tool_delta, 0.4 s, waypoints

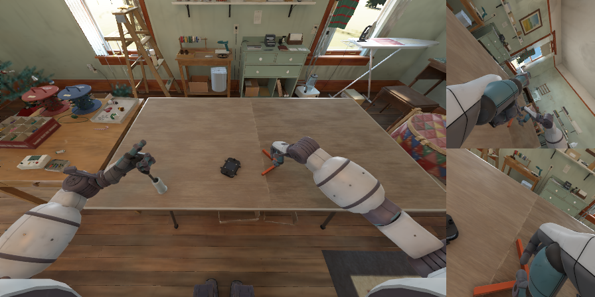R 277 671 476, -5 100 -2, -3 2 100, 3, tips 24 41 134, 27 75 136, 8 54 93. L -267 471 301, 96 -8 -26, -27 -8 -96, 0, tips 85 -117 98, 31 -53 98, 7 -54 96. Base. Head 0 50. Camera 1494, 0 77 64, 100 0 0

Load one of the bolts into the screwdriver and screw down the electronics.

R403500501504505476499t500500500i500500500m500500500 L580499514501507506500t498499500i500501496m501501496 B500500500 E500501
